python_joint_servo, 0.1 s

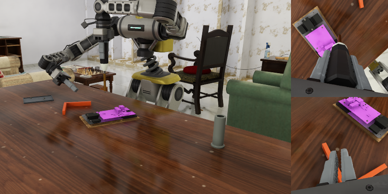R joints 45 41 -52 82 -68 80 -110, 427 -119 847, -26 77 -58, 78 52 35, 8. L joints 107 27 -91 106 -74 92 14, 384 60 1027, 0 0 -100, -91 -42 0, 34. Torso joints 389. Base. Camera 1193 1008 1194, -73 -63 -28, -66 75 2
right.servo_j([0.778, 0.724, -0.915, 1.430, -1.192, 1.404, -1.912])
right.gripper.move(0.008)
left.servo_j([1.863, 0.470, -1.592, 1.856, -1.290, 1.601, 0.248])
left.gripper.move(0.034)
torso.move(0.389)
base.move(0.000, 0.000, 0.000)

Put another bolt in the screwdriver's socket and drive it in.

right.servo_j([0.872, 0.778, -0.953, 1.424, -1.358, 1.496, -2.161])
right.gripper.move(0.009)
left.servo_j([1.843, 0.648, -1.602, 1.978, -1.316, 1.609, 0.192])
left.gripper.move(0.001)
